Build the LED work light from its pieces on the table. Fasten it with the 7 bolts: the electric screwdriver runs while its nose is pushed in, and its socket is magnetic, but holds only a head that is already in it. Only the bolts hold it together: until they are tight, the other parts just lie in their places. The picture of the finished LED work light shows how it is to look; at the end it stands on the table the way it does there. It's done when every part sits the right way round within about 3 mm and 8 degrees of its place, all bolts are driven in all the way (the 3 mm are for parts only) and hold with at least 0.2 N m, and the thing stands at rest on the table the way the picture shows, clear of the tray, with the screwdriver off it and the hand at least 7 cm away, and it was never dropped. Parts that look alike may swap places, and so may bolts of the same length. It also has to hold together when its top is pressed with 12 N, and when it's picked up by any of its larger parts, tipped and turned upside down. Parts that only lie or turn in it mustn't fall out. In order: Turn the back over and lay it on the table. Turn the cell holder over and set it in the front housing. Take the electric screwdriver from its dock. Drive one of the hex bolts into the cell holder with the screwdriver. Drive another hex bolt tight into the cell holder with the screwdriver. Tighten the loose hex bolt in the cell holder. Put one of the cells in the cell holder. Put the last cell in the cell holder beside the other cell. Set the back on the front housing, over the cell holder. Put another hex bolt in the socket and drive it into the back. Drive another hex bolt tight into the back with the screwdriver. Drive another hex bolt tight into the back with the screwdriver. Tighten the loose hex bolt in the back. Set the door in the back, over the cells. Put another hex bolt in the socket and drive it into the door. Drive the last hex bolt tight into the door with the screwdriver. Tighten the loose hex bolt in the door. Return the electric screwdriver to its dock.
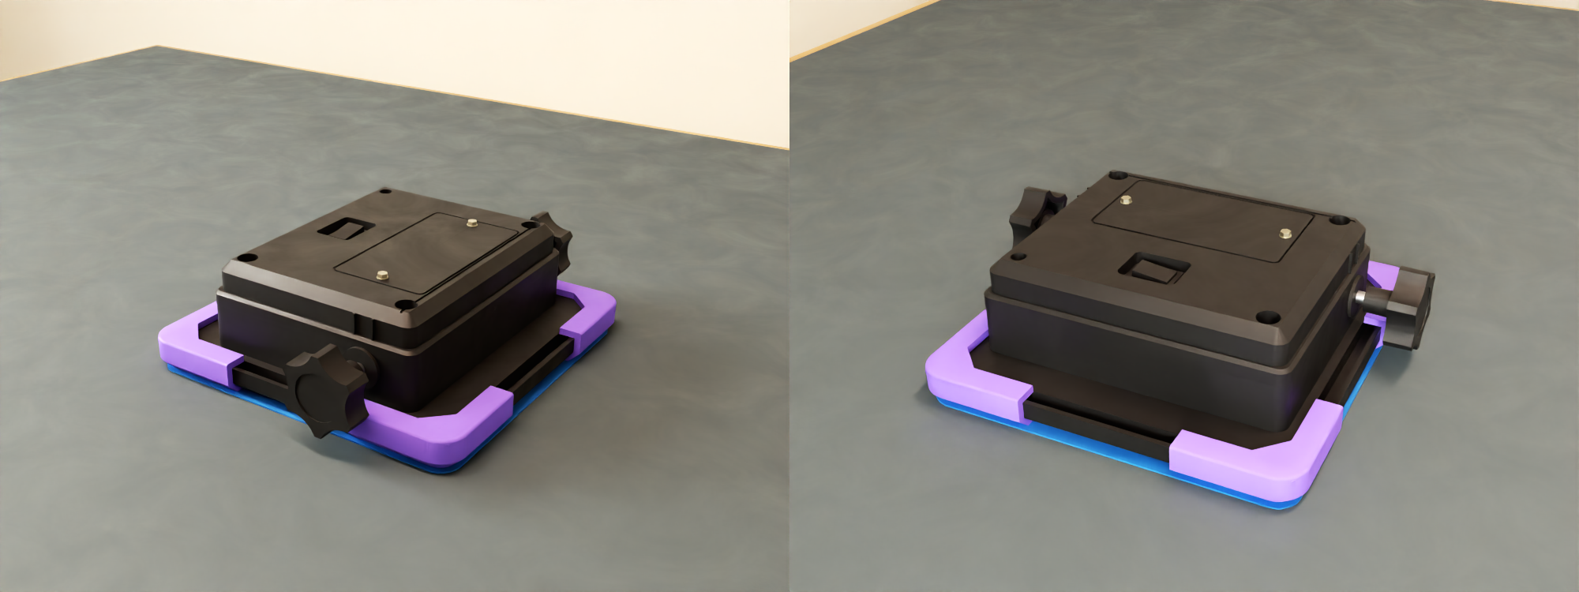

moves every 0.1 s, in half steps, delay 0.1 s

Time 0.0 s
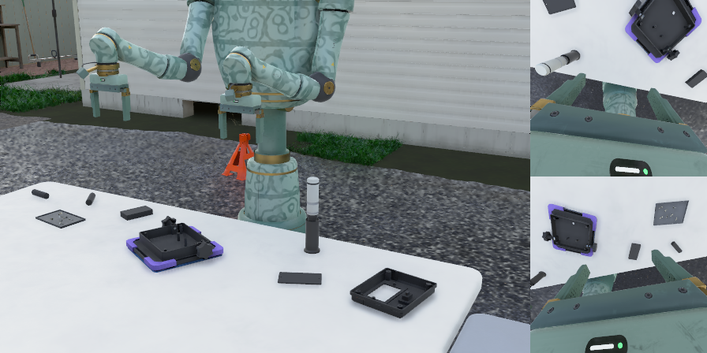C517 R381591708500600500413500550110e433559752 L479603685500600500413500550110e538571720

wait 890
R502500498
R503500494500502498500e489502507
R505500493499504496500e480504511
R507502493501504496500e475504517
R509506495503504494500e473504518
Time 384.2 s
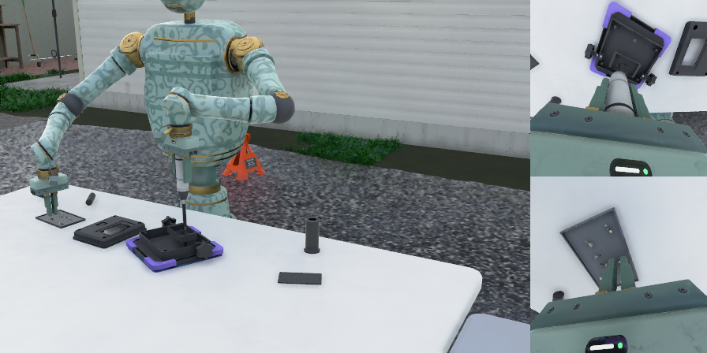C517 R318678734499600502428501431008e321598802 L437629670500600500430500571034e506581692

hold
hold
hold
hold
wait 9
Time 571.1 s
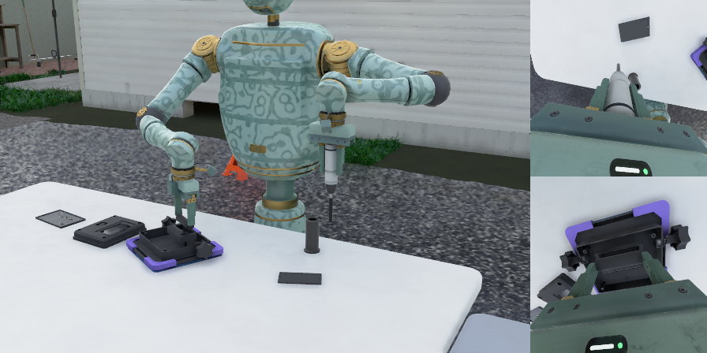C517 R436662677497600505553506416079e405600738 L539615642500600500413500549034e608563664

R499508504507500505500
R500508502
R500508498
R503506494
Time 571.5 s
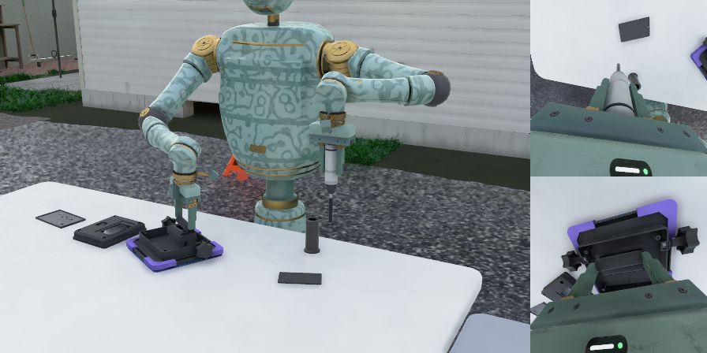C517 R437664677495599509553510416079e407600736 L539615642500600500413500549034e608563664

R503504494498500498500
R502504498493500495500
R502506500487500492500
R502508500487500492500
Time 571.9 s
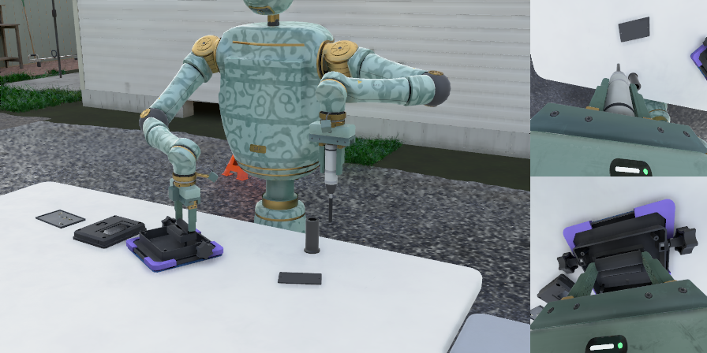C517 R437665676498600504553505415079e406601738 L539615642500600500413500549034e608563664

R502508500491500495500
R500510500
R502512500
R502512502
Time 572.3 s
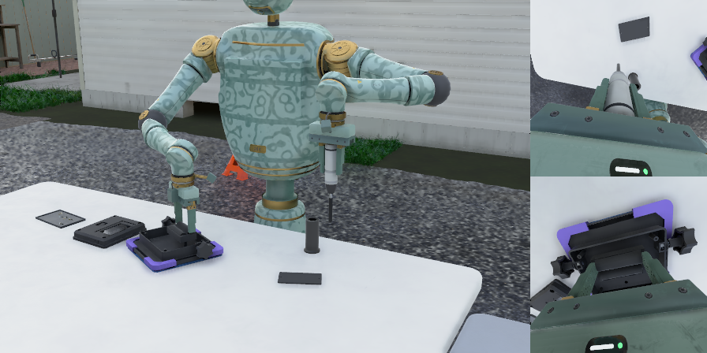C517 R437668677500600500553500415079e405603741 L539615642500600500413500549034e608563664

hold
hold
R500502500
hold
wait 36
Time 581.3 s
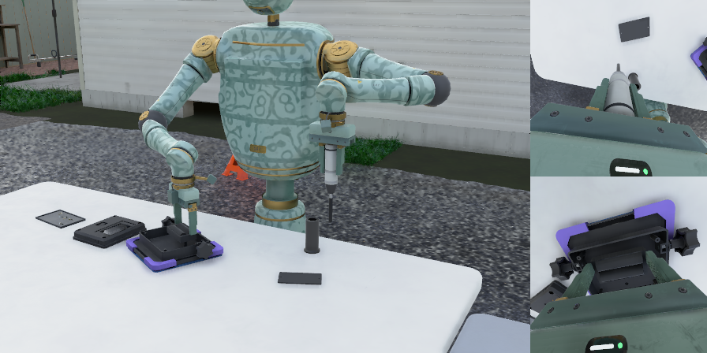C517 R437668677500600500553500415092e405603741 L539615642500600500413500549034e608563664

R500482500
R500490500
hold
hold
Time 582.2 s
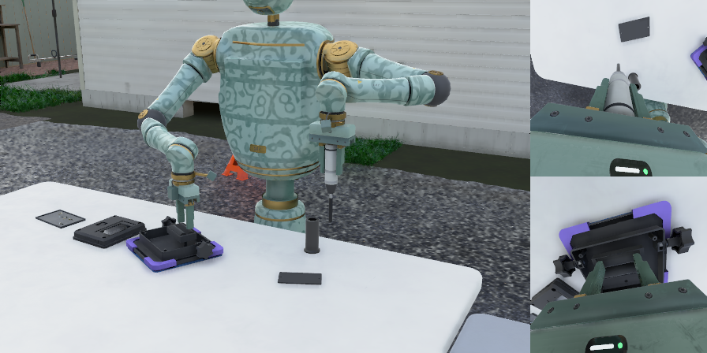C517 R437665677500600500553500415052e405602741 L539615642500600500413500549034e608563664

R500498502500500500460
R500500502500500500486
hold
hold
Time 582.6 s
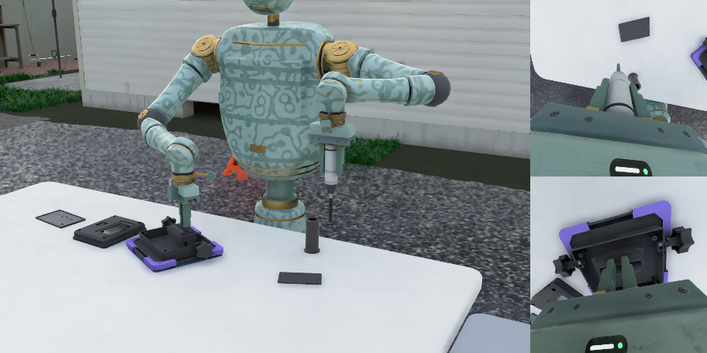C517 R437665677500600500553500415006e404602741 L539615642500600500413500549034e608563664

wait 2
R496502499
R490506497
R490510499
R496510499
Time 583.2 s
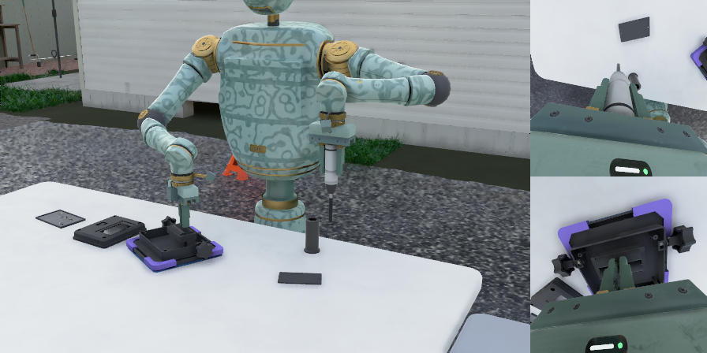C517 R435666676500600500553500415006e405602741 L539615642500600500413500549034e608563664

R498506500
hold
R500506502
hold
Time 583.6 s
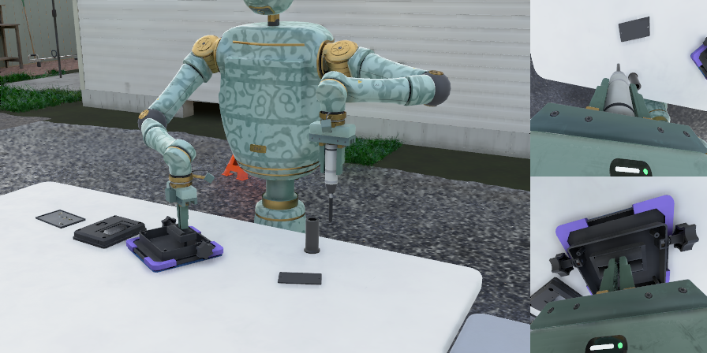C517 R435667676500600500553500415006e405602741 L539615642500600500413500549034e608563664

hold
hold
hold
hold
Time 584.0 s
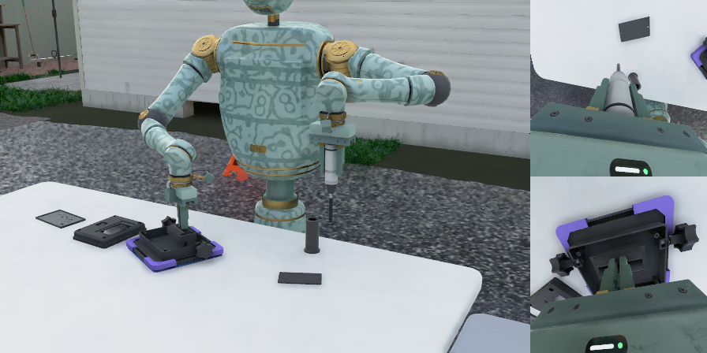C517 R435667676500600500553500415006e405602741 L539615642500600500413500549034e608563664

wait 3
R502506502
R505506505
R509508507
hold
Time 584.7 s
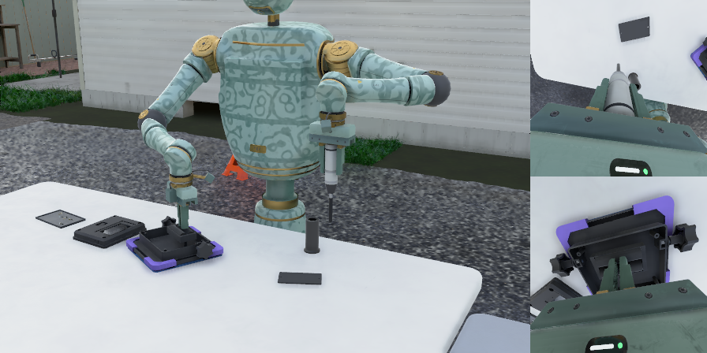C517 R436667676500600500553500415006e405603741 L539615642500600500413500549034e608563664

hold
hold
hold
hold
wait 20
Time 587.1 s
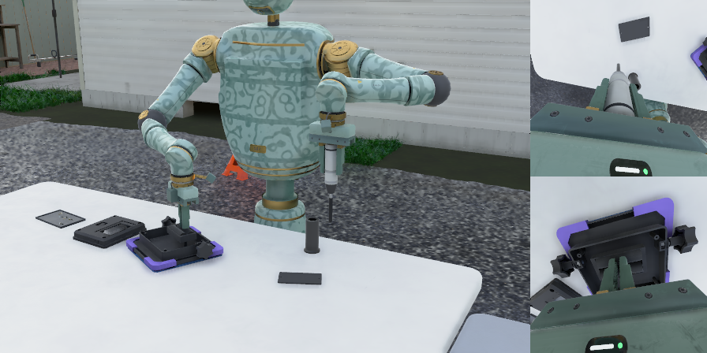C517 R436667676500600500553500415006e405603741 L539615642500600500413500549034e608563664

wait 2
R507508507
R511506510
R511506510
hold
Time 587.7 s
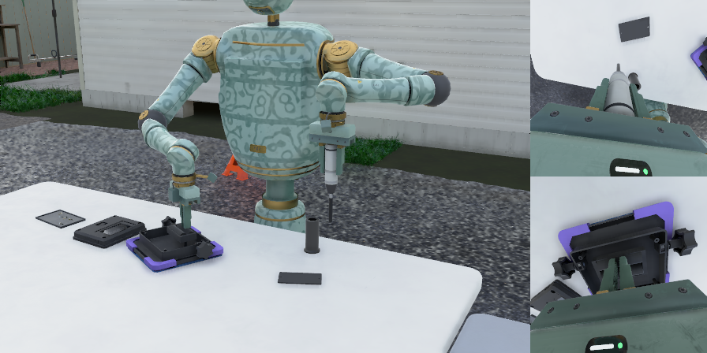C517 R437667677500600500553500415006e405603742 L539615642500600500413500549034e608563664

hold
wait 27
R498506500
R496506499
R496506499
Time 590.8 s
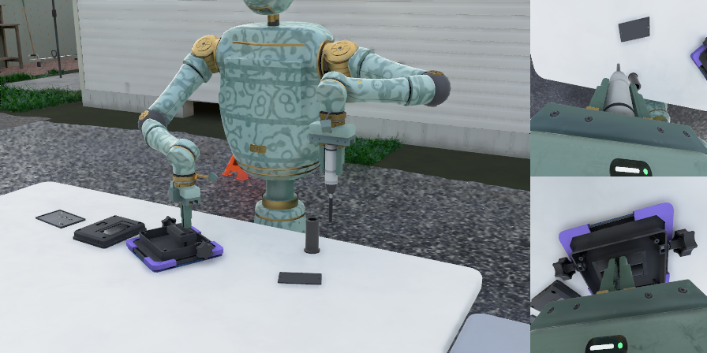C517 R437667677500600500553500415006e405603741 L539615642500600500413500549034e608563664

hold
hold
hold
hold
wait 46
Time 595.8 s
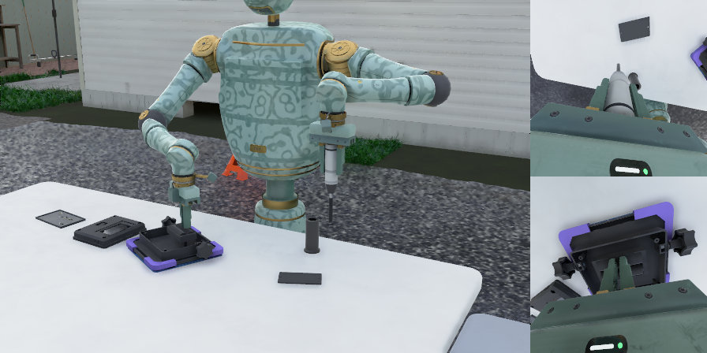C517 R437667677500600500553500415006e405603741 L539615642500600500413500549034e608563664

hold
hold
hold
hold
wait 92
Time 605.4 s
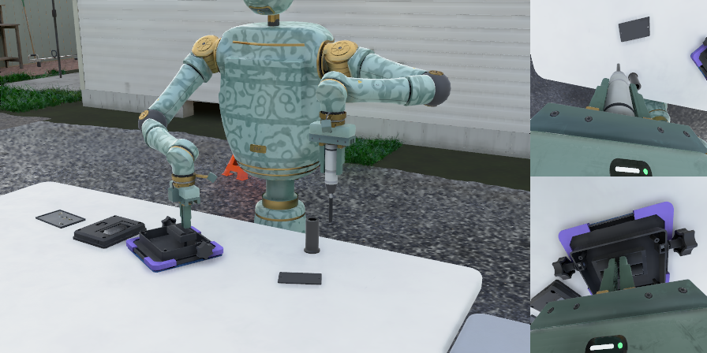C517 R437667677500600500553500415006e405603741 L539615642500600500413500549034e608563664

hold
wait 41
R500500502
R501496504
R503490505
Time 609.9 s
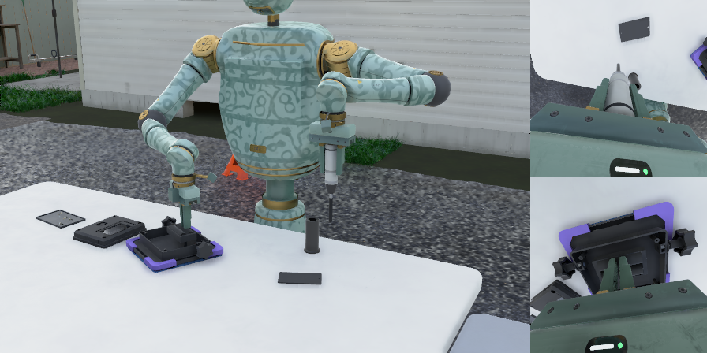C517 R437667677500600500553500415006e405603742 L539615642500600500413500549034e608564664

R506488503
R504492503
hold
hold
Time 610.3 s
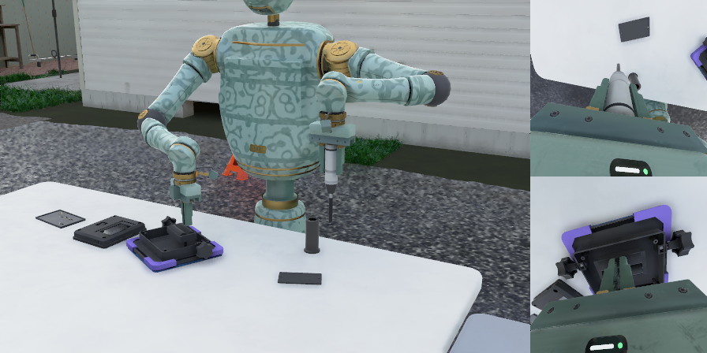C517 R438665678500600500553500415006e404602741 L539615642500600500413500549034e608563664

hold
hold
hold
hold
hold
hold
R500498500
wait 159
R500496502
R498482500
R492468497500502500500
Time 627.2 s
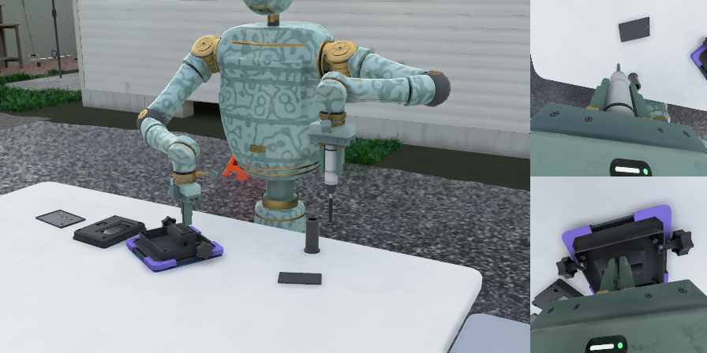C517 R438664678500600500553500415006e404602741 L539615642500600500413500549034e608563664

R475456505500518500500
R458456514500540500500e467484520
R442474524500560500500
R431494531500574500500
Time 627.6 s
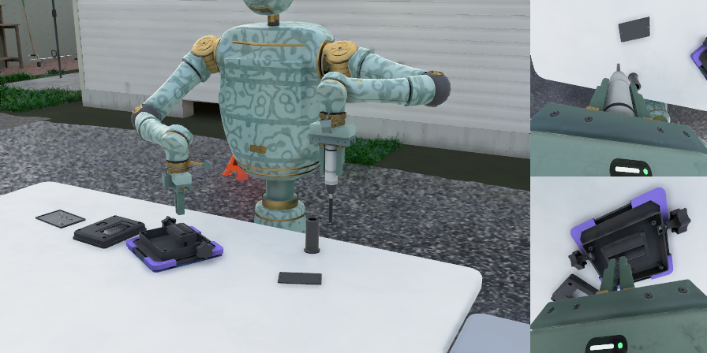C517 R430656680500600500530500405006e397598745 L539615642500600500413500549034e608564664

R427504534500582500500
R425504534502584500504
R426502536502582498500
R428500536500582498510
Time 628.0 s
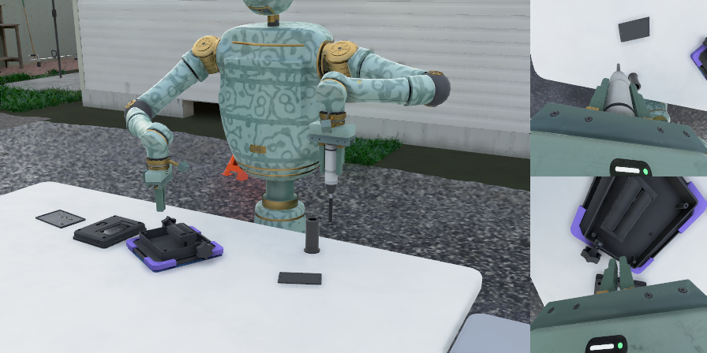C517 R414657687501600500470501405010e390596755 L539615642500600500413500549034e608564664

R430500537500582500500
R428498536500582500511
R427500534500582498500
R427502532501582496514
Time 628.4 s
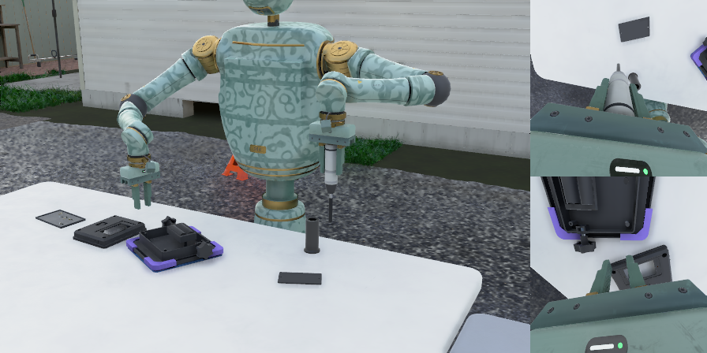C517 R399657694501600500421501439027e385593765 L539615642500600500413500549034e608564664

R429504533503582496500
R431502533503582496517
R429502533501580496500
R427504534499580496518
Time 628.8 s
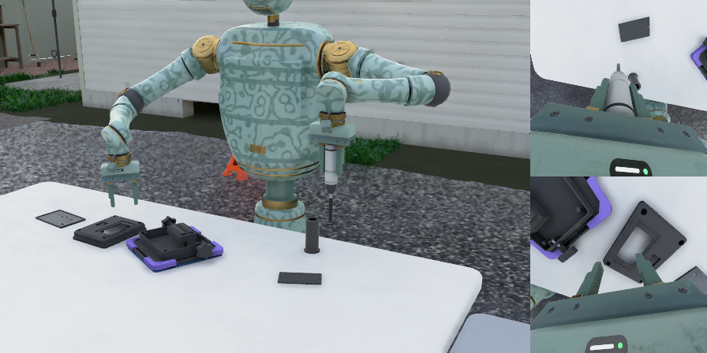C517 R384657701504600499400504494058e381589773 L539615642500600500413500549034e608564664

R423506534501582496500
R423510532501580496508
R438526526500564498500
R459542521500544498500
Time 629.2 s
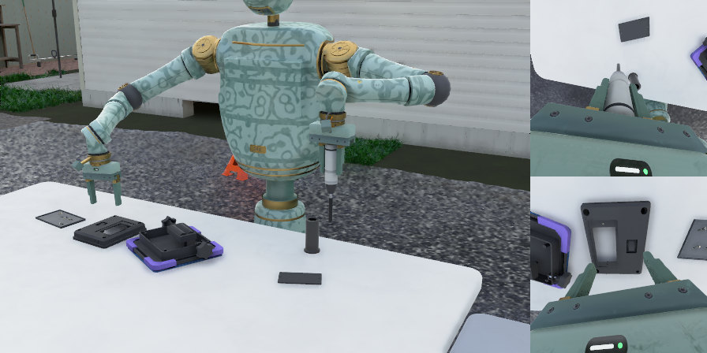C517 R368661708506600496413507548084e380587778 L539615642500600500413500549034e608564664

R480544511500524500500
R493536505
R500520502
hold
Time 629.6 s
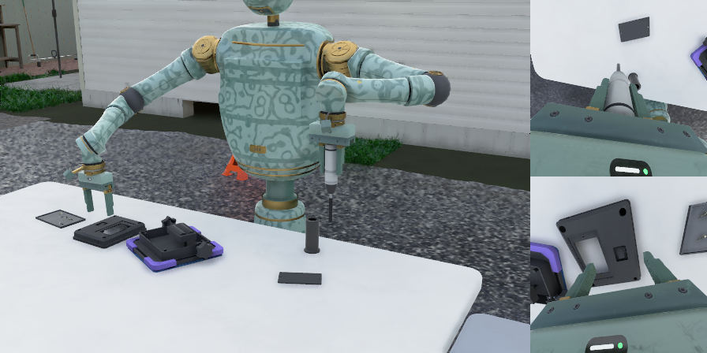C517 R366668709506600496418507557084e382590777 L539615642500600500413500549034e608564664

hold
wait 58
R500504500
R502516500
R502526500
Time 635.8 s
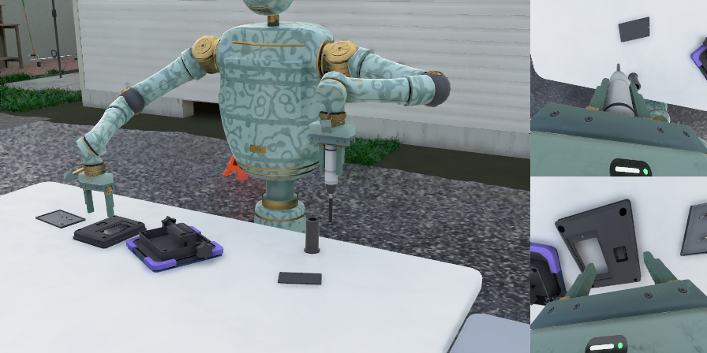C517 R366669709506600496418507557084e382591777 L539615642500600500413500549034e608564664

R500534500
R498532502500498498500
R500526502
R500518502
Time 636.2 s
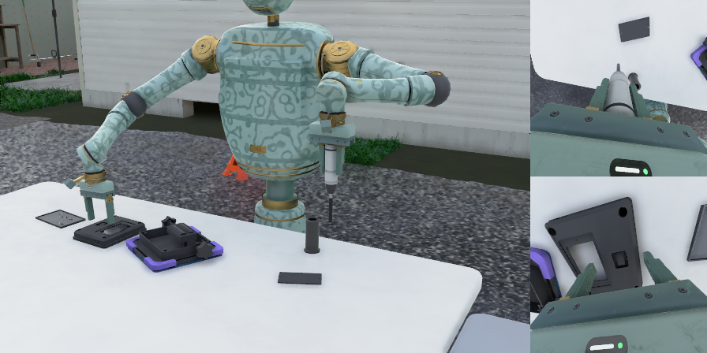C517 R366676709507600496418508556084e384594774 L539615642500600500413500549034e608564664

R502516500
R502512500
hold
hold
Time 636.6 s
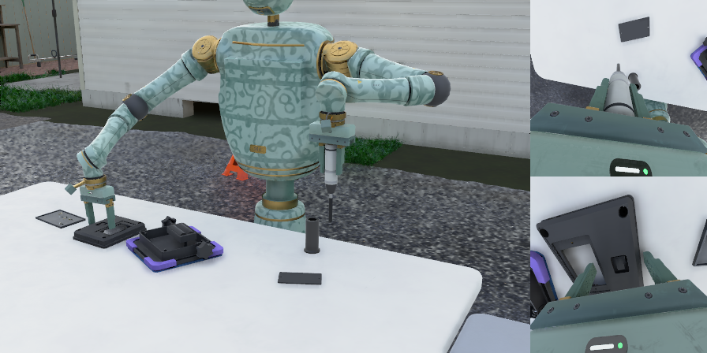C517 R366679709507600496418508556084e385595773 L539615642500600500413500549034e608564664

R500498502500500502466
hold
hold
hold
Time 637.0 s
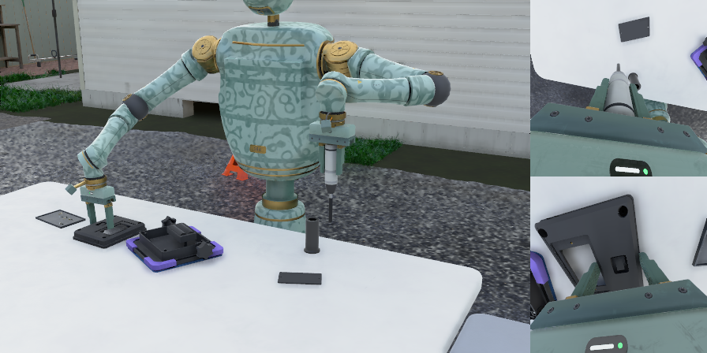C517 R366679709506600496418507556070e385595774 L539615642500600500413500549034e608564664

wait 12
R500490500
R500476498
R502454498
R504434499
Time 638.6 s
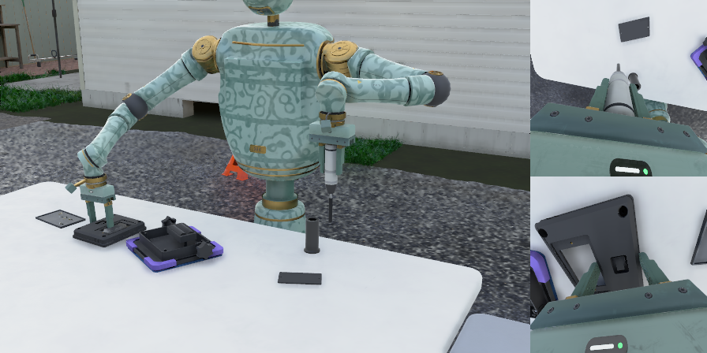C517 R366676709506600496418507556070e383593775 L539615642500600500413500549034e608564664

R506416499
R507406493500496498500
R523416481500484498500
R550440460500468498500
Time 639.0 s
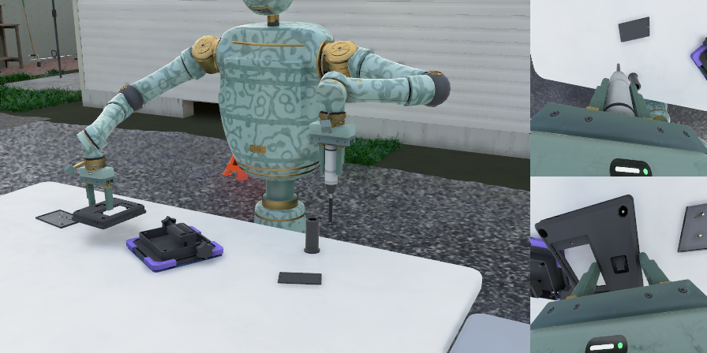C517 R367658708506600496416507554070e379586778 L539615642500600500413500549034e608564664

R572468445500456498500
R581486441500450500500
R585496439500450500500
R587498437498450500500
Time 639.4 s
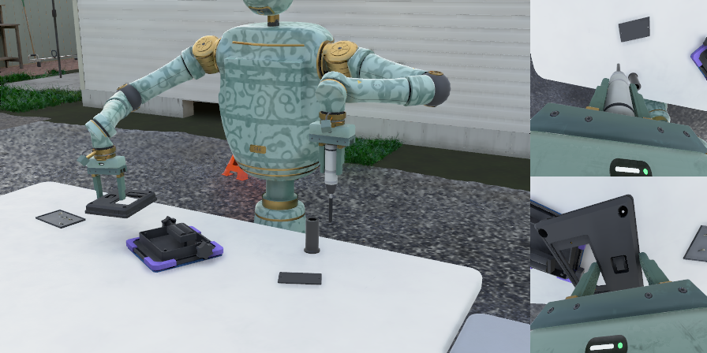C517 R382652697507600499403507525070e382588767 L539615642500600500413500549034e608564664

R587502437498450498500
R583502437498452498500
R583502439500452500500
R585498437500450500500
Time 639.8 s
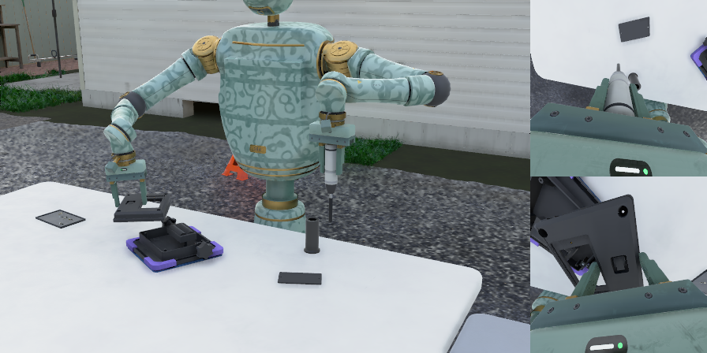C517 R400653683508600501401508489070e389592752 L539615642500600500413500549034e608564664

R583498441498452500500
R576500444498454500500
R563510454498460500500
R543524466500472500500
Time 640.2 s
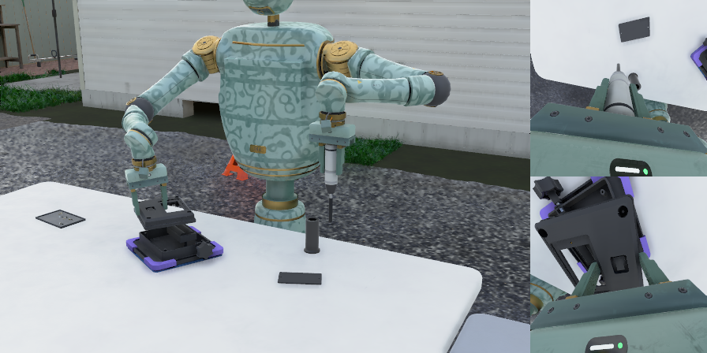C517 R417654671507600503411508455070e398594738 L539615642500600500413500549034e608564664

R525534481500484500500
R509536493
R500526500
hold
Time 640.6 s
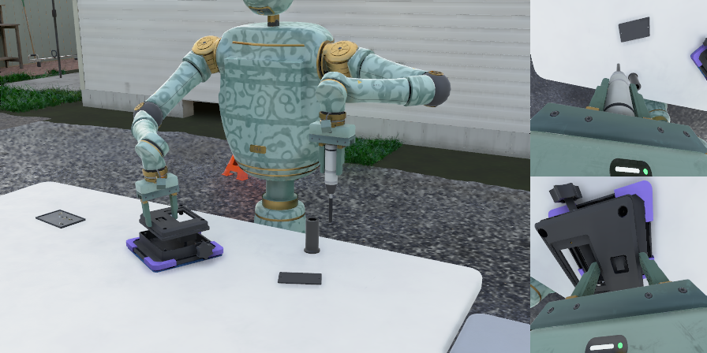C517 R421661667506600504416508446070e404596735 L539615642500600500413500549034e608564664

hold
hold
hold
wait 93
R500502500
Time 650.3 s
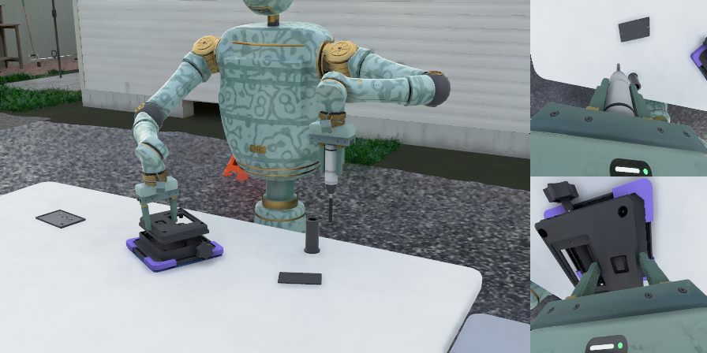C517 R421661667506600504416508446070e404596735 L539615642500600500413500549034e608564664

R500510500498500500500
R500516500496500499500
R502518500496500499500
R502518500496500499500
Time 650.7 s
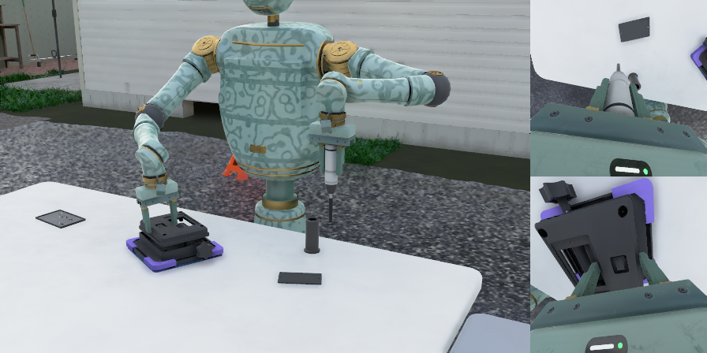C517 R421664667507600502416507446070e404598736 L539615642500600500413500549034e608564664

R500514500
R497508504
R497504506
R497504508502500500500
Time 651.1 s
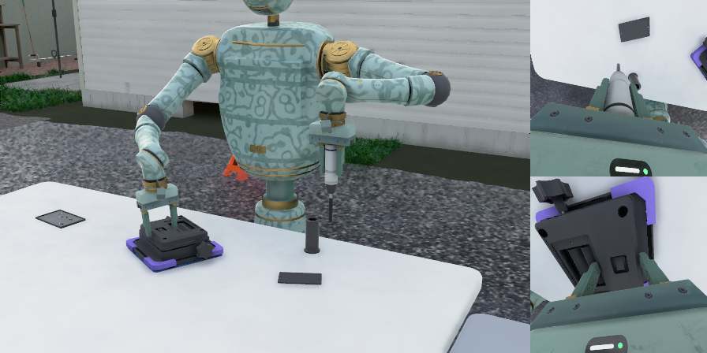C517 R421667667507600502416507446070e405599736 L539615642500600500413500549034e608564664

R499504504502500502500
R502504502502498502500
R502502500502498500500
hold
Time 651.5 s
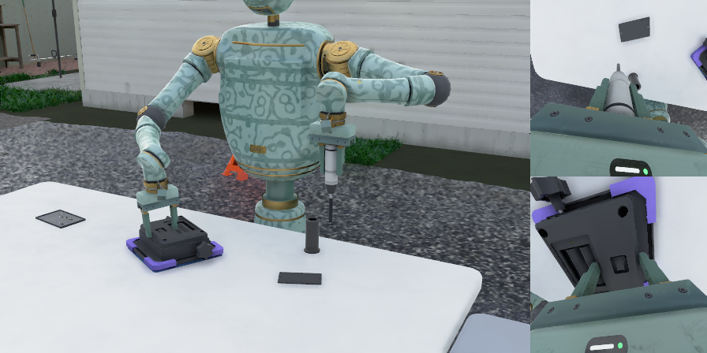C517 R421667667505600502416506446070e405599736 L539615642500600500413500549034e608564664

hold
hold
hold
hold
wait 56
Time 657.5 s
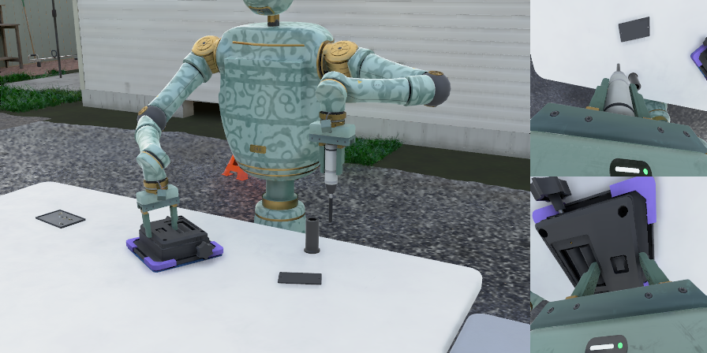C517 R421667667505600503416506446070e406599735 L539615642500600500413500549034e608564664

hold
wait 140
R500498502
hold
R502496500
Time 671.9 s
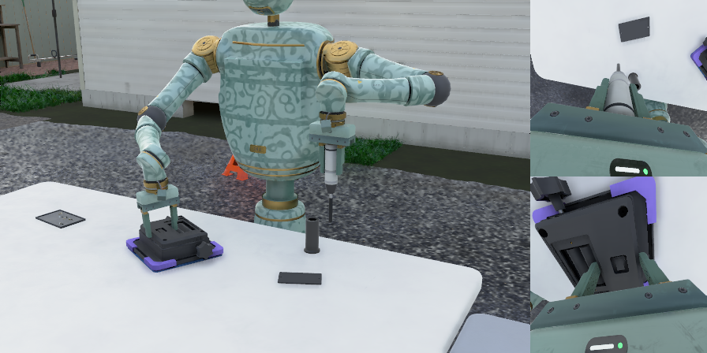C517 R421667667506600503416506446070e405599735 L539615642500600500413500549034e608564664

R502498500500500500514
R500498500500500500507
hold
hold
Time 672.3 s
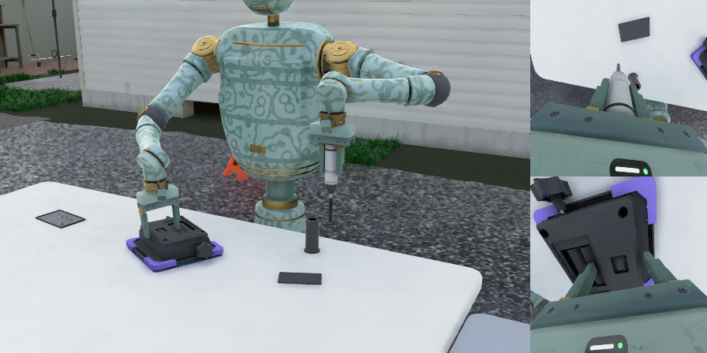C517 R421667667506600503416506446077e406599735 L539615642500600500413500549034e608564664

R500494502
R500482502
R500468502
R498454502
